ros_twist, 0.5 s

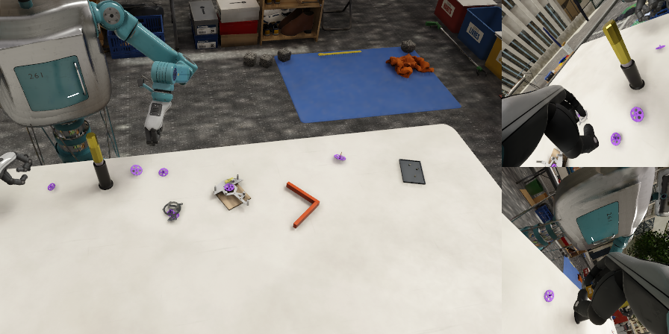R 428 -144 867, -3 55 -84, -76 53 38, 3, tips 18 34 107, 18 60 108, 6 43 74. L 483 253 912, 0 0 -100, -82 57 0, 9, tips 18 -30 106, 18 -65 108, 6 -43 74. Base. Camera 1528 54 1876, -61 32 -72, 43 90 4

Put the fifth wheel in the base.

right_twist: {linear: {x: -0.020, y: 0.032, z: -0.075}, angular: {x: 0.23, y: -0.38, z: 0.54}}
right_gripper: {position: 0.003}
right_thumb: {thumb_x: 0.000, thumb_y: 0.000, thumb_z: 0.000}
right_index: {index_x: 0.000, index_y: 0.000, index_z: 0.000}
right_middle: {middle_x: 0.000, middle_y: 0.000, middle_z: 0.000}
left_twist: {linear: {x: 0.000, y: 0.000, z: 0.000}, angular: {x: 0.00, y: 0.00, z: 0.00}}
left_gripper: {position: 0.009}
left_thumb: {thumb_x: 0.000, thumb_y: 0.000, thumb_z: 0.000}
left_index: {index_x: 0.000, index_y: 0.000, index_z: 0.000}
left_middle: {middle_x: 0.000, middle_y: 0.000, middle_z: 0.000}
cmd_vel: {linear: {x: 0.000, y: 0.000}, angular: {z: 0.000}}
